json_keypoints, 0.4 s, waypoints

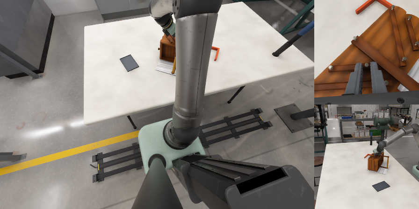R 587 -177 176, 6 -65 -76, -99 -15 4, 13. Base. Camera -11 134 609, 39 -11 -91, -28 -96 0
{"arm": {"points": [579.7, -99.1, 266.5, 603.6, -174.5, 174.8, 571.2, -179.3, 176.2]}, "base": [0.0, 0.0, 0.000]}

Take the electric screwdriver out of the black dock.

{"arm": {"points": [579.7, -99.1, 281.5, 603.6, -174.5, 189.8, 571.2, -179.3, 191.2]}, "base": [0.0, -0.2, 0.000]}
